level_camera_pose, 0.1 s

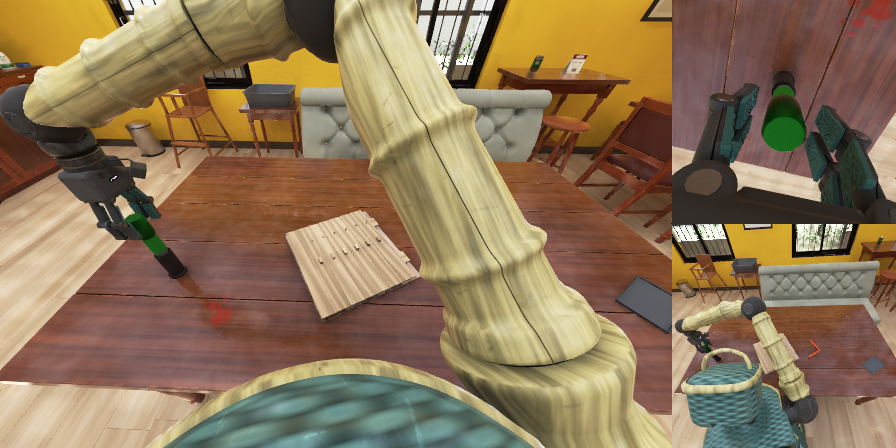R -457 352 375, 1 100 0, -3 0 -100, 60. Base. Camera 548, 0 69 72, 100 0 0
R386588344501600500497500400060 B500500500

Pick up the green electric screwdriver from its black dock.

R386592344500600500497500400060
